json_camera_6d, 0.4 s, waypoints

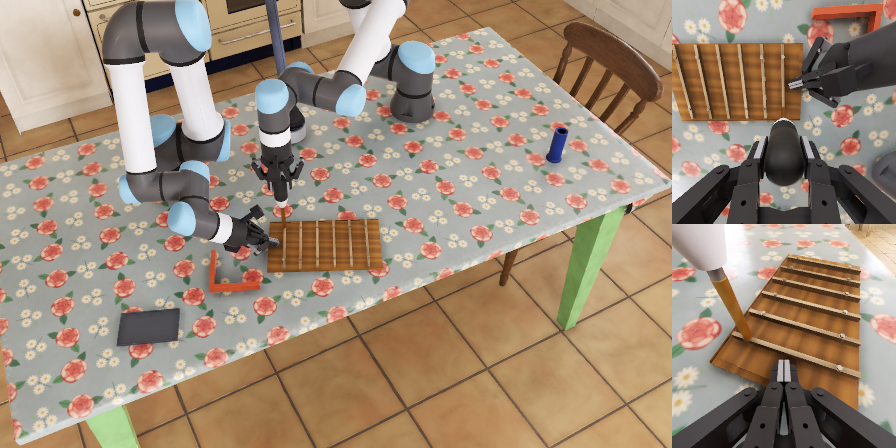R -179 49 1811, 73 23 65, 37 67 -64, 0. L -147 -107 1734, 1 70 72, -100 2 -1, 36. Camera 2151, -1 -68 -73
{"right": {"position": [-0.179, 0.049, 1.811], "rotation": [0.582, -0.707, -0.403, 0.368, 0.670, -0.645], "gripper": 0.000}, "left": {"position": [-0.147, -0.107, 1.734], "rotation": [0.021, 0.718, -0.696, -1.000, 0.021, -0.008], "gripper": 0.036}}

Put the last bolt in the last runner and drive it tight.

{"right": {"position": [-0.179, 0.050, 1.813], "rotation": [0.585, -0.706, -0.400, 0.369, 0.671, -0.644], "gripper": 0.000}, "left": {"position": [-0.147, -0.104, 1.738], "rotation": [0.020, 0.716, -0.698, -1.000, 0.018, -0.010], "gripper": 0.027}}
